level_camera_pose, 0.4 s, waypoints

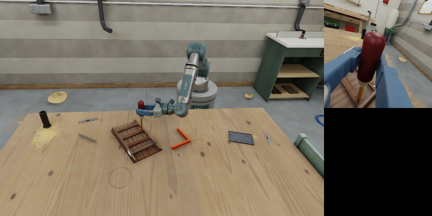R -106 708 1033, -94 17 30, 30 0 95, 32. Base. Camera 1654, 2 56 82, 100 -3 0
R474677508406517530530500595032 B500500500

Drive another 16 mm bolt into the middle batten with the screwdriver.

R473678508406516530530500595022
